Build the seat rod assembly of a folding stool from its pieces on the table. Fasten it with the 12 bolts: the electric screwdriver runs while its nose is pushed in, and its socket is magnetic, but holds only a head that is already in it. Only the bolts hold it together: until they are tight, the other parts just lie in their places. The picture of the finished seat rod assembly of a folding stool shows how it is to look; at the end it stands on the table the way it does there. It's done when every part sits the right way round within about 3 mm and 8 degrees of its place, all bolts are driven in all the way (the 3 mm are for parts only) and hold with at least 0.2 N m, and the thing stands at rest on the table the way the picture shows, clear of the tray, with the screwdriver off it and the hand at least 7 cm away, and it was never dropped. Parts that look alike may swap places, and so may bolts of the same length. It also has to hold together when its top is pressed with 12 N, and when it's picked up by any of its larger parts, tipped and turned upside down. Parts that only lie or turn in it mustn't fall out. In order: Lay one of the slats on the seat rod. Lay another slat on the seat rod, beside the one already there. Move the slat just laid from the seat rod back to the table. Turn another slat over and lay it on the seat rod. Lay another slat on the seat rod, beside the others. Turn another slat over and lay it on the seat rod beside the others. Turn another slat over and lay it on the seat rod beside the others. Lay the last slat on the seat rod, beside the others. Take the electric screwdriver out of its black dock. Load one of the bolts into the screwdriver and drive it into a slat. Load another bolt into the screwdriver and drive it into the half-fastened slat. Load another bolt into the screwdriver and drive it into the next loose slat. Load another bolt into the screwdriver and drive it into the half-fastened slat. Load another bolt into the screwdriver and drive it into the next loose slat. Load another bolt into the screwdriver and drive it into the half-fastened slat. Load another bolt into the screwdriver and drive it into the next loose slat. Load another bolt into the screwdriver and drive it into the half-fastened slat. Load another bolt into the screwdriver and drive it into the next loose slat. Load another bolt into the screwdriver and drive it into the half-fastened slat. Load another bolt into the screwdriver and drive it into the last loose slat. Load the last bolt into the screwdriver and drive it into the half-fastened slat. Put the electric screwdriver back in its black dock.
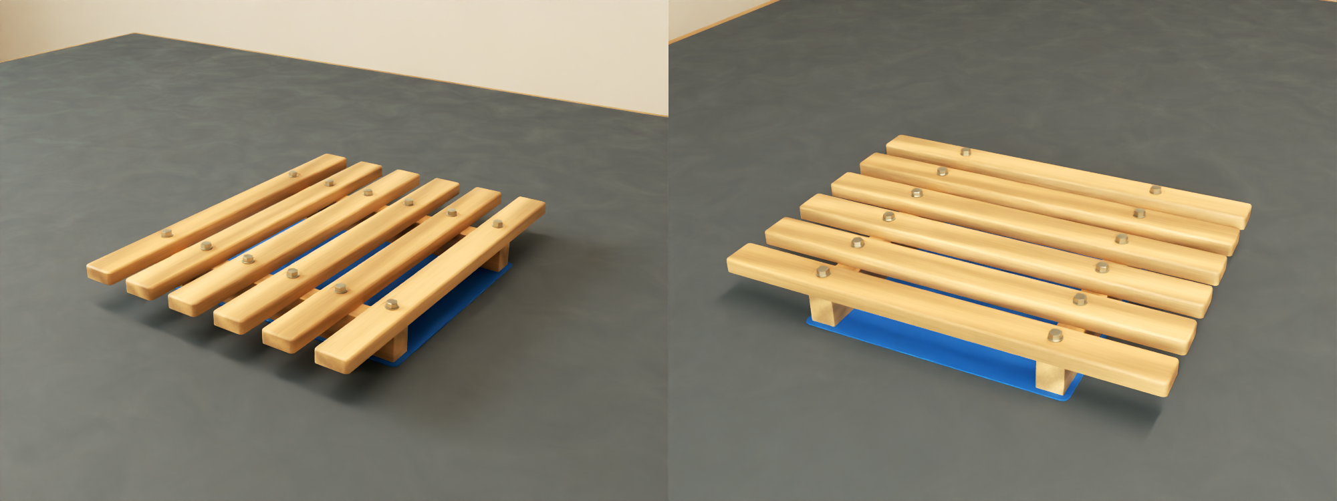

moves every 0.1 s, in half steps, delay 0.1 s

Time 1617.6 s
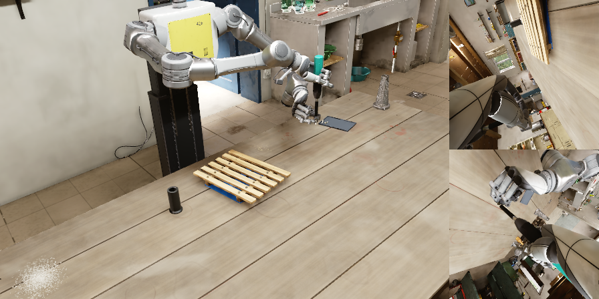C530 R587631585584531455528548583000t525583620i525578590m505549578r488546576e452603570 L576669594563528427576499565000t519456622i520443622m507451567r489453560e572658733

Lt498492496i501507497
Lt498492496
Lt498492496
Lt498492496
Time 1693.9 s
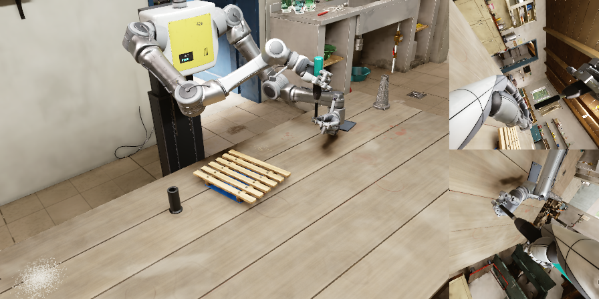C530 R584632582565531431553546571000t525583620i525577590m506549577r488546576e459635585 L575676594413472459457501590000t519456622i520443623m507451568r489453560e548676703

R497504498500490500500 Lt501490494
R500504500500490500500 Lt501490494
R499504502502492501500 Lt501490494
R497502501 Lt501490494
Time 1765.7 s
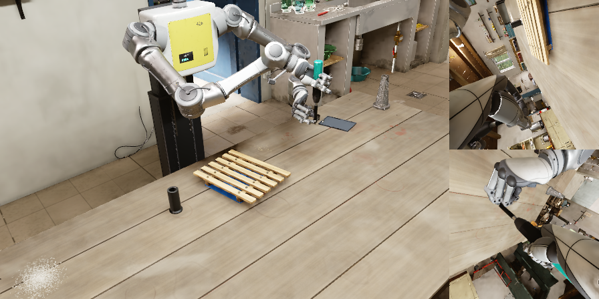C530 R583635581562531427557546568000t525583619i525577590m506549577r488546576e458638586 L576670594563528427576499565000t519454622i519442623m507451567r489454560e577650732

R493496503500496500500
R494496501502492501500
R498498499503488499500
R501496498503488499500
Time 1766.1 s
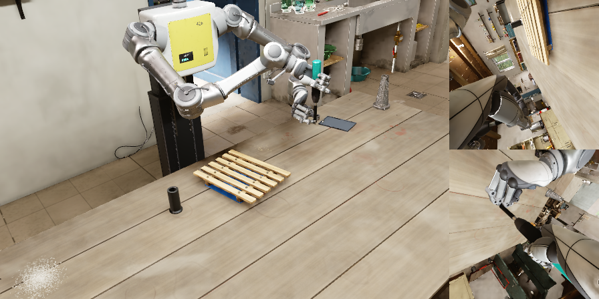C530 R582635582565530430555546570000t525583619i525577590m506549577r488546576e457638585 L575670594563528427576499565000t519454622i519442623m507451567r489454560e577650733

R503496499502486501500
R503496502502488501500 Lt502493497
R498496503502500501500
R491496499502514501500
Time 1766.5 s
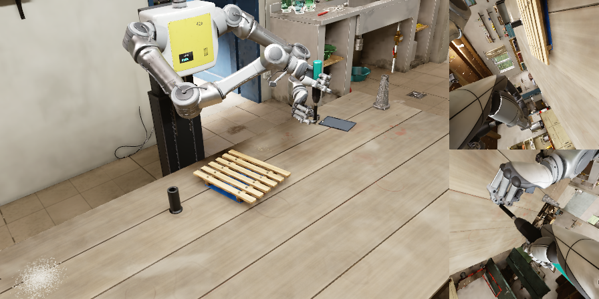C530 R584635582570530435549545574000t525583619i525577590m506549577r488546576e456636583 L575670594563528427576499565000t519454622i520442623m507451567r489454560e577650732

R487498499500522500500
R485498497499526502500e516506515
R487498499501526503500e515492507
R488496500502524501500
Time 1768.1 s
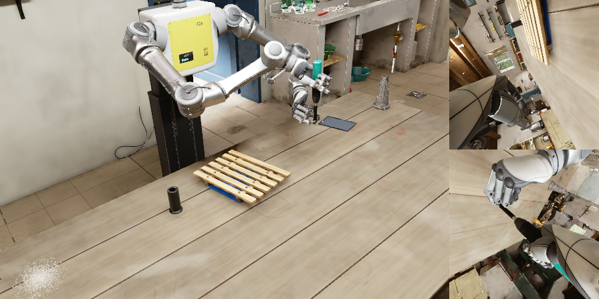C530 R581635581557530423562546564000t525583619i525577590m506549577r488546576e458637586 L575670594563528427576499565000t519454622i520442623m507451567r489454560e577650732

hold
hold
hold
hold
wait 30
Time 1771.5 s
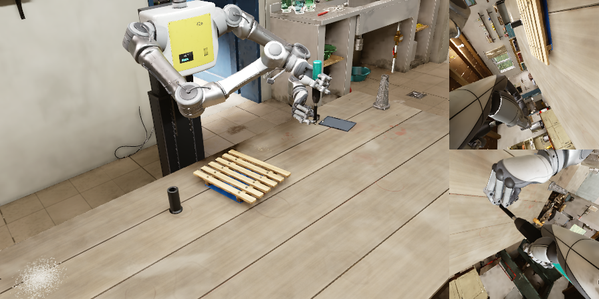C530 R581635581557530423562546564000t525583619i525577590m506549577r488546576e458637586 L575670594563528427576499565000t519454622i520442623m507451567r489454560e577650732

hold
hold
Li501507497
hold
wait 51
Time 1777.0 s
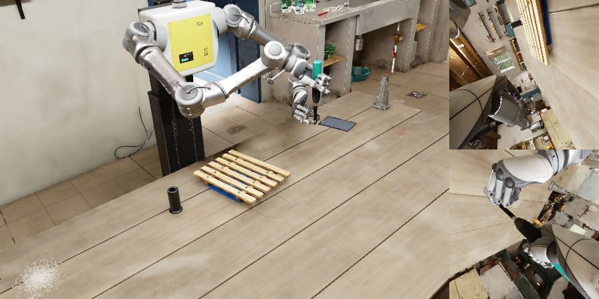C530 R581635581557530423562546564000t525583619i525577590m506549577r488546576e458637586 L575670594563528427576499565000t519455622i519442623m507451567r489454560e577650732

hold
L497498501t501496498i501504498
Lt500499500i500501500
L497500501t500501500i500499500
hold
L496502502
L495500504
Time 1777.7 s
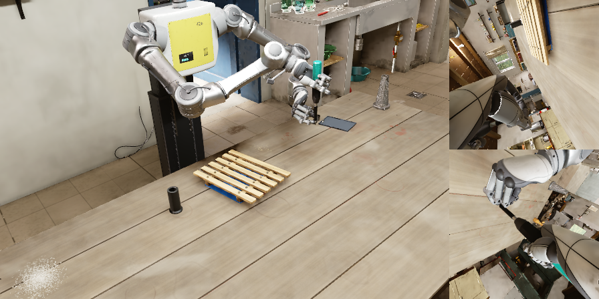C530 R581635581557530423562546564000t525583619i525577590m506549577r488546576e458637586 L575670594563528427576499565000t519455622i519441623m507451567r489454560e577651732

L495498504t499503500i499497500
Lt499508500i499492500m500501503r500501503
R497496501502500501500 Lt499508500i499492500m500501506r500502506
Li499496500m500501506r500503507
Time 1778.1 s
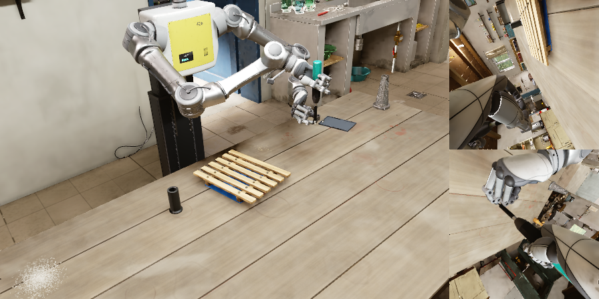C530 R581635581557530423562546564000t525583619i525577590m506549577r488546576e458637586 L575670594563528427576499565000t518458622i519438623m507452568r489454561e577651733

Li500500501m500500507r500502507
Lm500500506r500501505
Lm500500506
Lm500500502r500500502
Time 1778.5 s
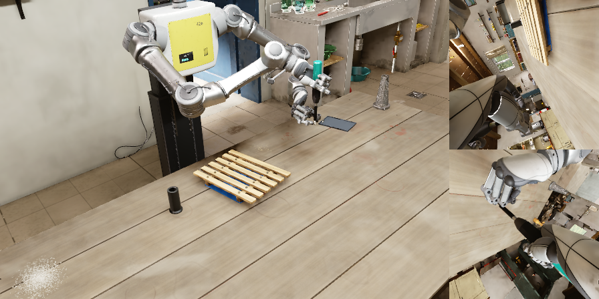C530 R581635581557530423562546564000t525583619i525577590m506549577r488546576e458637586 L575670594563528427576499565004t517464622i518434624m507453577r489457570e577651733

Lm500500502
hold
hold
R494496501
hold
hold
R497496501
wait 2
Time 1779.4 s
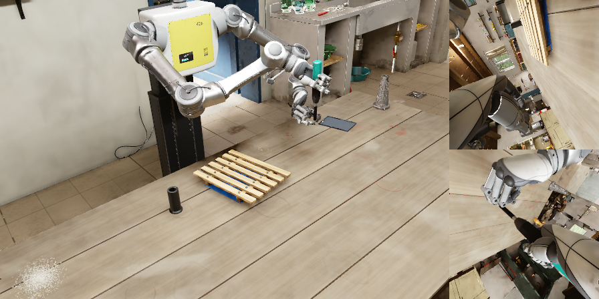C530 R581635581557530423562546564000t525583619i525577590m506549577r488546576e458637586 L575670594563528427576499565004t517464622i518434624m507453580r489457571e577651733

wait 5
R497496501 L491496506
R499494497 L481492519
R502492494 L477490535501496503500t500498501i500503500
R504490491 L481492552499488509500t500500501i500502499
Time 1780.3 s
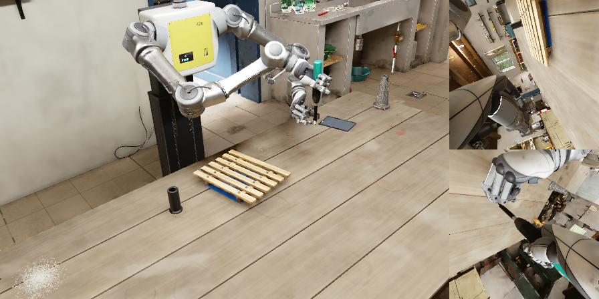C530 R582635580557530423562546564000t525583619i525577590m506549577r488546576e459637586 L574670596563528427576499565004t517464622i518434624m507453580r489457571e577650734

R506490487 L487500561498480518500t500496499i501505498m500500499r500499499
R503492481502496501500 L501506558498474522500t501492497i502509496m500500496r500500497
R492498478502494501500 L511510550497472524500t501490496i502510496r500500497e477520535
R478506479501492498500 L514512545497472524500t500492497m500500496r500500497
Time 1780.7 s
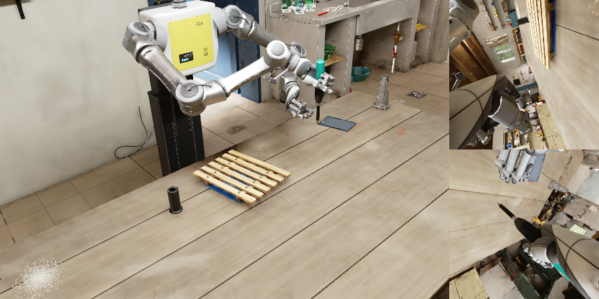C530 R583634578557530424561546564000t525583619i525577590m506549577r488546576e459635585 L572670607567534434568507573000t518462622i519437623m507453579r489456571e574652744

R468512484501488498500 L516514546498472525500t499504502i499495503m499500503r500500502
R460514488502488501500 L516512546498472525500m499500502r500500503
R457516489502488501500 L517510547499470523500
R460518488502488501500 L518510545498470522500m500500502
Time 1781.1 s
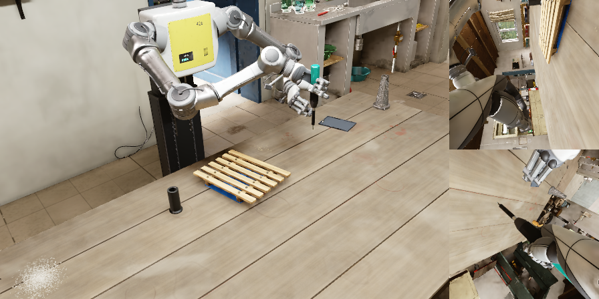C530 R578637574563530428556546569000t525583619i525577590m506549577r488546576e451636580 L577674619571548449547521586000t518459621i520440623m507453578r489457570e569656752

R461518487502488501500 L521512545497470524500
R461516487502488501500 L518514545498472525500
R459518486502488501500 L516514546498472525500
R459516486502488501500 L517512544499472523500
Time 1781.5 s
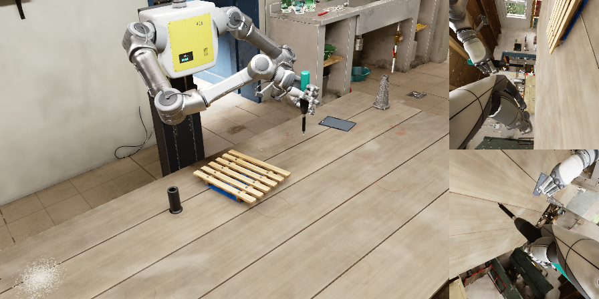C530 R571640572569530434550546573000t525583619i525577590m506549577r488546576e440638575 L582678629571560462526528592000t518461622i519438624m507453580r489457571e564659758

R458516487502488501500 L518512545499470523500
R460516488502488501500 L520512546498470525500
R460514488500488500500 L520512546498470525500
R460514488500488500500 L520512546498472522500
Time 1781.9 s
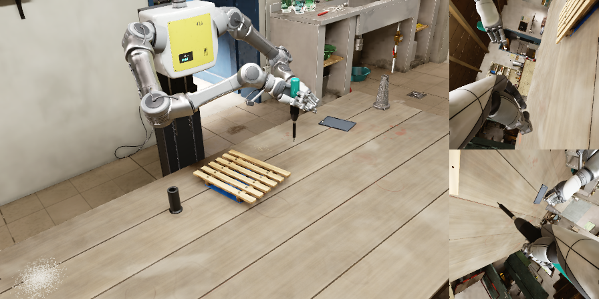C530 R563645569574530440544546577000t525583619i525577590m506549577r488546576e429638571 L586682640565572476500532595000t518461622i519438624m507453580r489457571e560661764

R460516488502488501500m500500496 L520512546498472522500
R460518488502488501500 L520512546498472525500e493498515
R460518488502488501500 L520512546498470525500
R463518488502488501500 L519514548499470523500
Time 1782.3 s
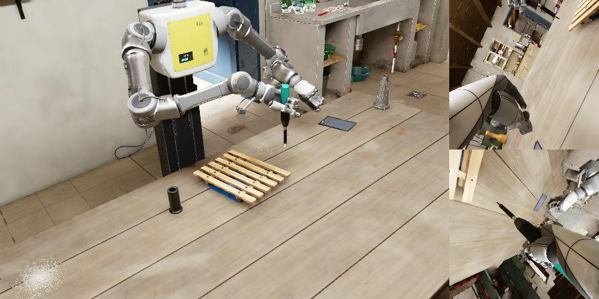C530 R554649567580530448536546581000t525583619i525577590m506549577r488546576e419636567 L592686652552585487471531591000t518461622i519438624m507453580r489457571e556662768

R465518487502490501500 L519514548499472523500
R469522489502492501500 L522514547498472525500
R475524491502492501500 L523514546498472525500
R484522495 L524514548501472524500
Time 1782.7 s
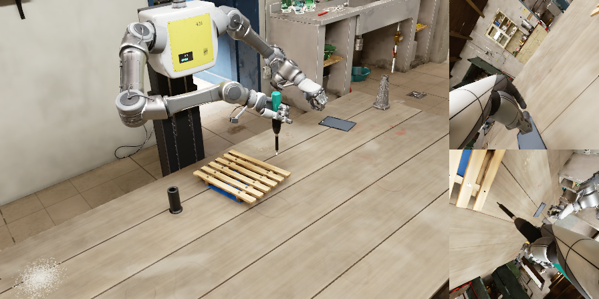C530 R547654564584530454530546584000t525583619i525577590m506549577r488546576e410633565 L596690663536593496447525581000t518461622i519438624m507453580r489457571e554662772

R489518498501496503500 L524514551499472523500e501490513
R494516501 L524514551498472525500
R496514502 L524512551498472525500
R496518502 L524514551499472523500
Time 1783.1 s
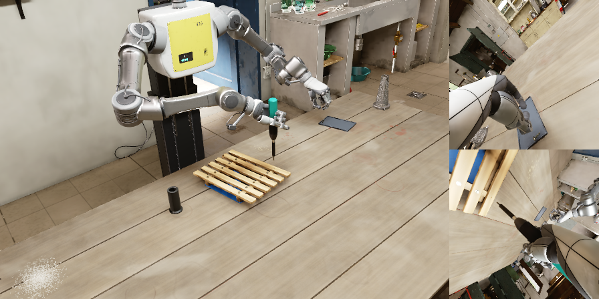C530 R545659563585530457527546585000t525583619i525577590m506549577r488546576e408632564 L601695674518598500428513568000t518461622i519438624m507453580r489457571e553660777

R496518502 L521522545500474522500
R496516502 L515534536500478519500
R497512501 L508542524500486512500
R497508501 L504540512500494504500
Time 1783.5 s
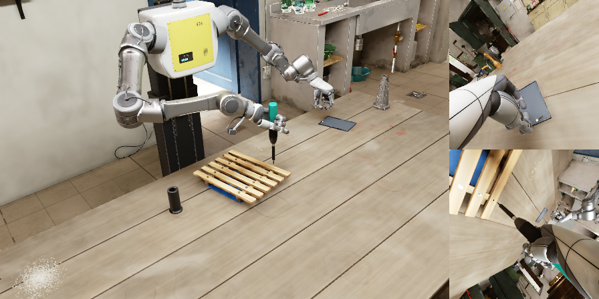C530 R545664563585530457527546585000t525583619i525577590m506549577r488546576e408634565 L605701684501600501415500553000t518461622i519438624m507453580r489457571e551659779

R494506501 L498530503
L497514501
L497502501
hold
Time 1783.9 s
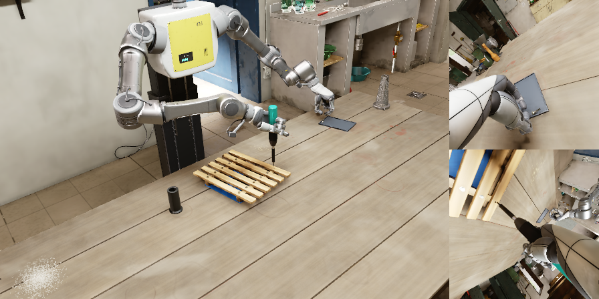C530 R544666563585531457527546585000t525583619i525577590m506549577r488546576e407635566 L605708686498600500414498551000t518461622i519438624m507453580r489457571e548662779

hold
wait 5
R499496502
Re504526512
Re504552527
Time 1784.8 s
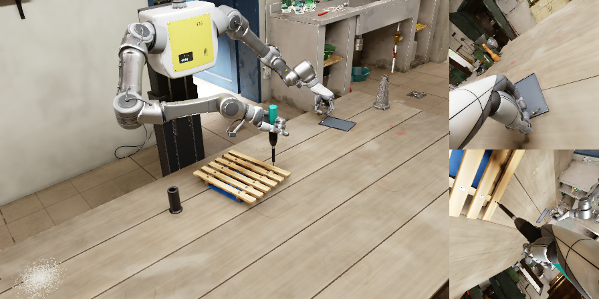C530 R545665563585530457527546585000t525583619i525577590m506549577r488546576e408635566 L605708686499600501414499551000t518461622i519438624m507453580r489457571e548662779

Re507560533
Re511558535
Re509544527
R497498501
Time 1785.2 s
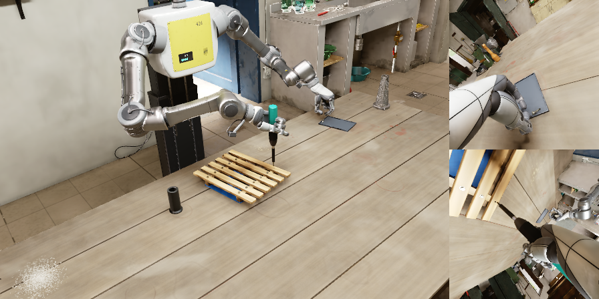C530 R544666563585531457526546585000t525583619i525577590m506549577r488546576e409647572 L605708686499600501414499551000t518461622i519438624m507453580r489457571e548662779

hold
hold
hold
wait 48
R497500501
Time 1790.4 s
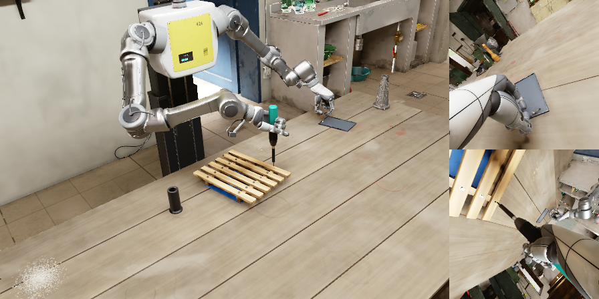C530 R544666563585531457527546585000t525583619i525577590m506549577r488546576e409650574 L605708686499600501414499551000t518461622i519438624m507453580r489457571e548662779

R498504499
R498504499
R498502499
R499500502
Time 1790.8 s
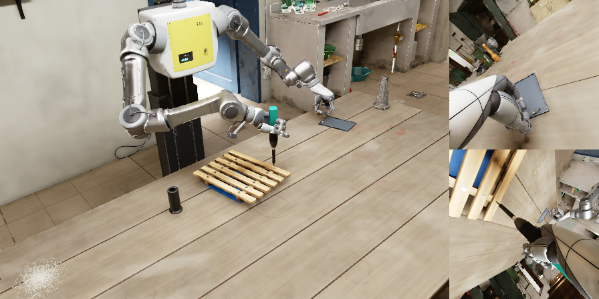C530 R545667563585531457527546585000t525583619i525577590m506549577r488546576e409650574 L605708686499600501414499551000t518461622i519438624m507453580r489457571e548662779

R499500502
R497500501
hold
R497498501
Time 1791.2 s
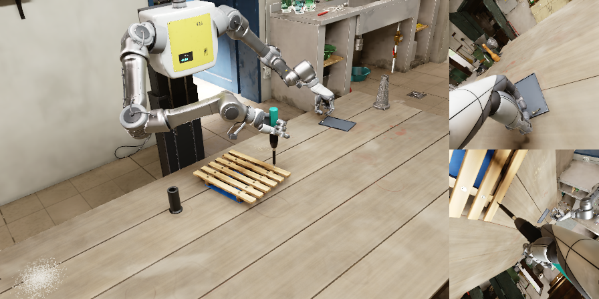C530 R545668563585531457527546585000t525583619i525577590m506549577r488546576e410650574 L605708686499600501414499551000t518461622i519438624m507453580r489457571e548662779

R497498501
R496498502
hold
R495498504
hold
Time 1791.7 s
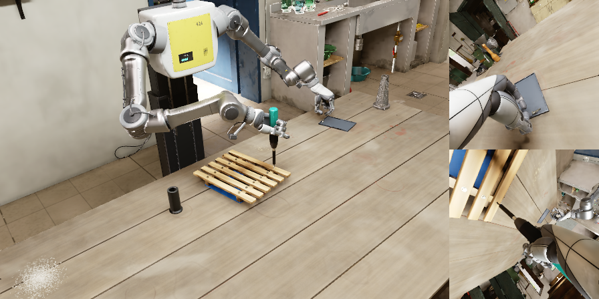C530 R545668563585531457527546585000t525583619i525577590m506549577r488546576e409650574 L605708686499600501414499551000t518461622i519438624m507453580r489457571e548662779

hold
R494498501
hold
R494498501
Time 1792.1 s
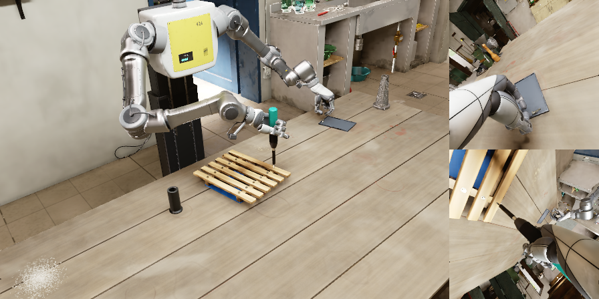C530 R545668563585531457527546585000t525583619i525577590m506549577r488546576e409650574 L605708686499600501414499551000t518461622i519438624m507453580r489457571e548662779

hold
R497500501
R500500500
R500502500
hold
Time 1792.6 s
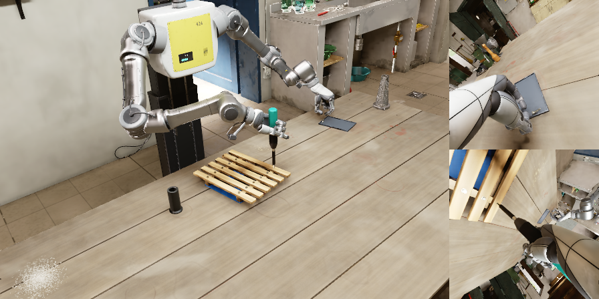C530 R545669563585531457527546585000t525583619i525577590m506549577r488546576e409651575 L605708686499600501414499551000t518461622i519438624m507453580r489457571e548662779

L497496501
hold
hold
hold
R497496501
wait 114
R497498501
R496502500
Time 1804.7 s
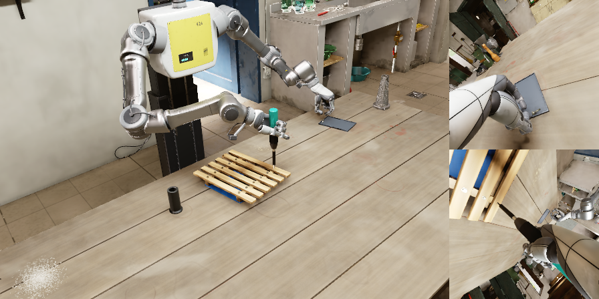C530 R545669563585530457527546585000t525583619i525577590m506549577r488546576e409651575 L605708686499600501414499551000t518461622i519438624m507453580r489457571e548662779

R496502500
R496502500
R496502500
R496504500
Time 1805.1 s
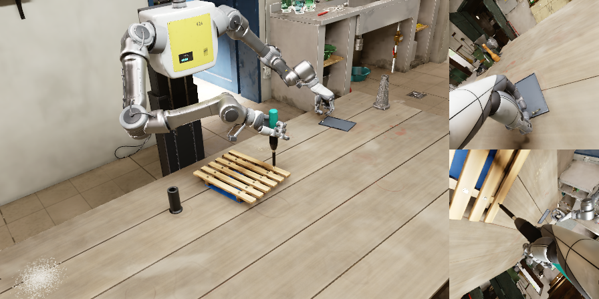C530 R545669563585530457527546585000t525583619i525577590m506549577r488546576e409651575 L605708686499600501414499551000t518461622i519438624m507453580r489457571e548662779

R496506500
R497506501
R497506501
R498508499
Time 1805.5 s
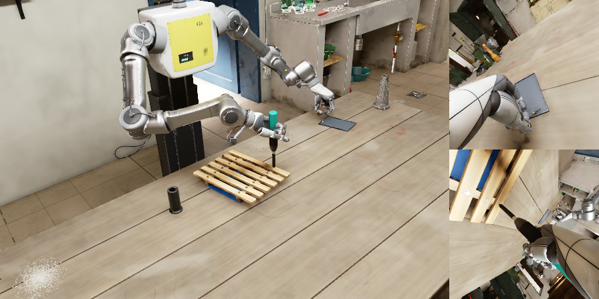C530 R545671563585530457527546585000t525583619i525577590m506549577r488546576e409651575 L605708686499600501414499551000t518461622i519438624m507453580r489457571e548662779

R498508499
hold
R497506501498500499500
hold
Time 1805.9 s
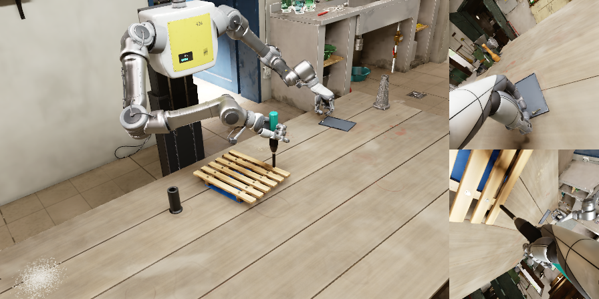C530 R545672562585531457526545585000t525583619i525577590m506549577r488546576e409651575 L605708686499600500414499551000t518461622i519438624m507453580r489457571e548662779

hold
R497506498
hold
R497506501
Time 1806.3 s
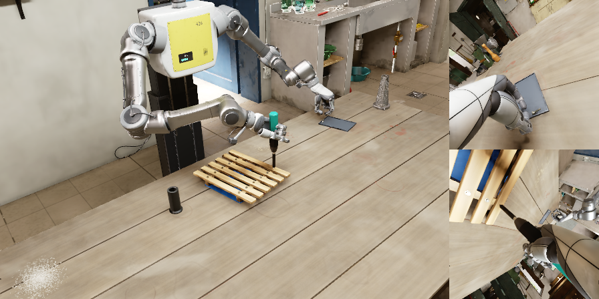C530 R545672562585531457526545585000t525583619i525577590m506549577r488546576e410651575 L605708686499600500414499551000t518461622i519438624m507453580r489457571e548662779

hold
R497506501
hold
R497506501
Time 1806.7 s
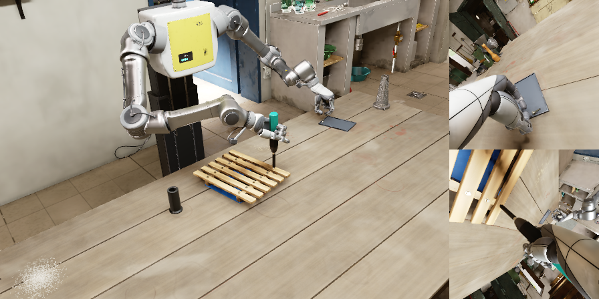C530 R545672562585531457526545585000t525583619i525577590m506549577r488546576e410651575 L605708686499600500414499551000t518461622i519438624m507453580r489457571e548662779

hold
R496506502
hold
R497508501
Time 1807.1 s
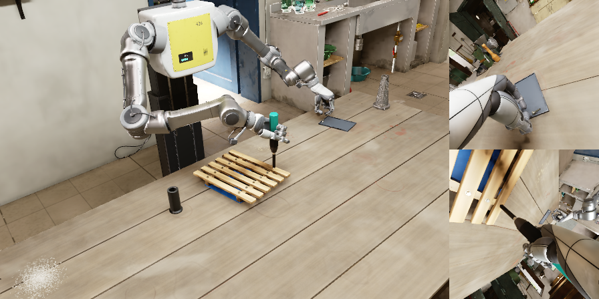C530 R545672562585532457526545585000t525583619i525577590m506549577r488546576e410651575 L605708686499600500414499551000t518461622i519438624m507453580r489457571e548662779

hold
hold
hold
R496508500
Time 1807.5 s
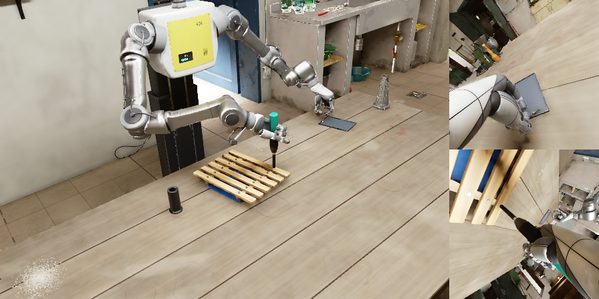C530 R545673562585532457526545585000t525583619i525577590m506549577r488546576e410651575 L605708686499600500414499551000t518461622i519438624m507453580r489457571e548662779

hold
hold
R497508501
hold
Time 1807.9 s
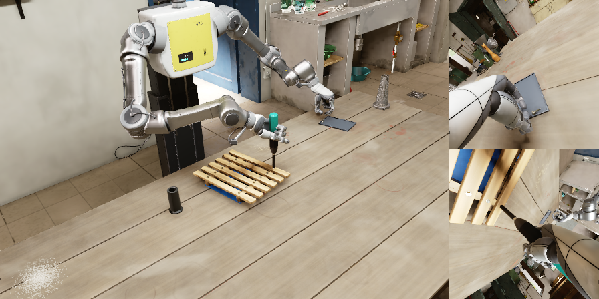C530 R545673562585532457526545585000t525583619i525577590m506549577r488546576e410651575 L605708686499600500414499551000t518461622i519438624m507453580r489457571e548662779

hold
hold
R496508500
hold
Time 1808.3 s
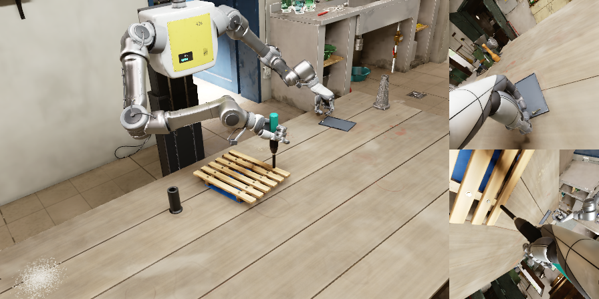C530 R545673562585532457526545585000t525583619i525577590m506549577r488546576e410651575 L605708686499600500414499551000t518461622i519438624m507453580r489457571e548662779

hold
hold
R497508501 L494506494500498500500
L491518485500496500500
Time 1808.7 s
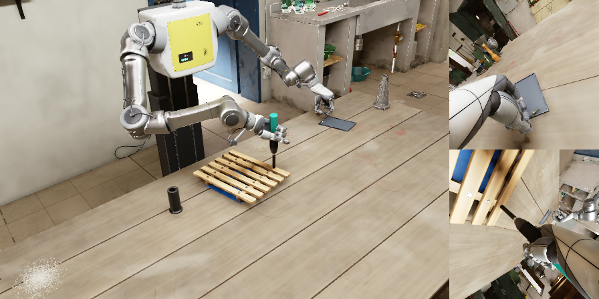C530 R545673562585532457526545585000t525583619i525577590m506549577r488546576e410651575 L605708686499600500414499551000t518461622i519438624m507453580r489457571e548662779

R496508500 L490522482
L491522487
L494518494500498500500
L498512496
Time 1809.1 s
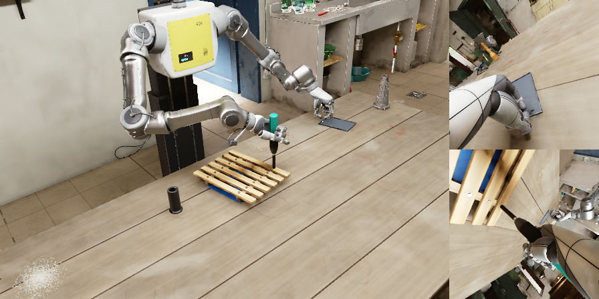C530 R545674562585532457526545585000t525583619i525577590m506549577r488546576e410651575 L604713683498600501413498549000t518461622i519438624m507453580r489457571e547665775

L501506498
L503504499
L504500498
L505498496
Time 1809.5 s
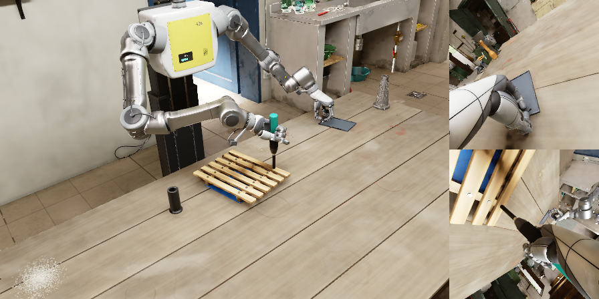C530 R545674562585532457526545585000t525583619i525577590m506549577r488546576e409652575 L604715683498600500413498548000t518461622i519438624m507453580r489457571e546667774

L505500496
L502500497
hold
L499502502
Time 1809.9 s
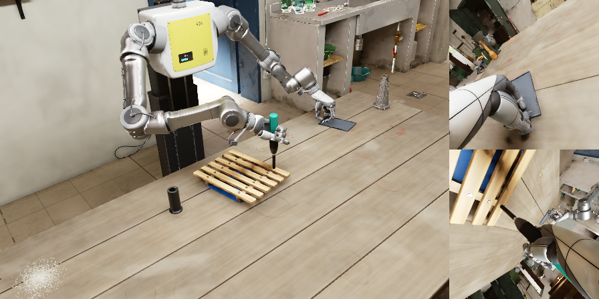C530 R545674562585531457526545585000t525583619i525577590m506549577r488546576e409651575 L605715682498600500413498548000t518461622i519438624m507453580r489457571e547667773

L499504502
Li500501499
Lt500497499i500504498m500500499r500500499
Lt501494498i501507497m500500496r500500497
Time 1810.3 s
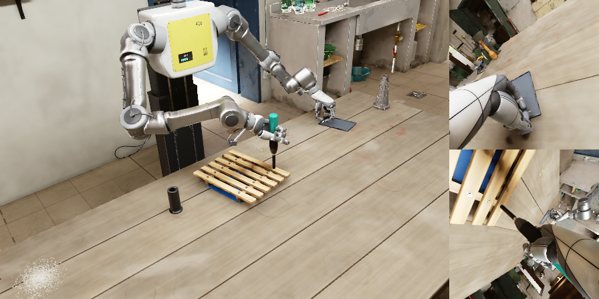C530 R545674562585531457527545585000t525583619i525577590m506549577r488546576e409652575 L606715682498600500413498548000t518460621i519438623m507453580r489457571e547667773

Lt500491497i501509496
Lt500493498m500500497r500500497
Lt500494499i501505498m500500497r500500497
R497502501 Lt500494499i501505498m500500497r500500497
